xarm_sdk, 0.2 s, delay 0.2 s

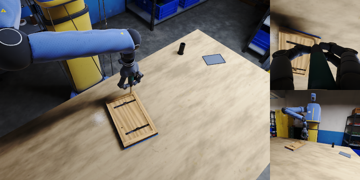R 582 35 122, 1 4 -100, -2 100 4, 18, tips 0 -20 157, 15 20 159, -15 20 158. Base. Camera 1115 -348 954, -47 37 -80, 61 79 1
arm.set_servo_cartesian([581.8, 35.4, 122.2, 177.8, 0.4, -179.0])
arm.set_gripper_position(98)
arm.move_thumb(0.0, -20.4, 156.8)
arm.move_index(15.2, 19.7, 159.2)
arm.move_middle(-15.2, 19.6, 158.2)
base.move(0.0, 0.0, 0.0)

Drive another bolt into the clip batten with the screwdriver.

arm.set_servo_cartesian([581.9, 35.3, 118.3, 177.7, 0.5, -179.0])
arm.set_gripper_position(16)
arm.move_thumb(0.0, -7.5, 150.6)
arm.move_index(15.2, 9.9, 154.4)
arm.move_middle(-15.2, 6.7, 150.5)
base.move(0.0, 0.1, 0.0)
